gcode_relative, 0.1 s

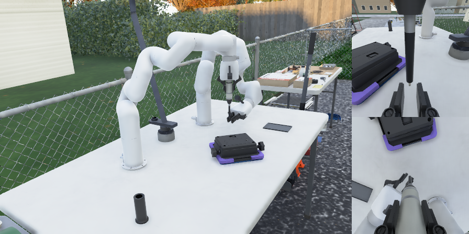R 303 215 288, 0 -1 -100, -87 -49 1, 34. L 307 238 100, -17 -95 -27, -98 18 0, 20. Camera 1039 -1213 677, -59 74 -32, 80 60 -7

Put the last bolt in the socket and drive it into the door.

T1 G91 G1 X0.2 Y0.1 Z0.8 A0.0 B0.0 C0.0 S0.0
T2 G91 G1 X0.0 Y0.0 Z0.0 A0.0 B0.0 C0.0 S16.7
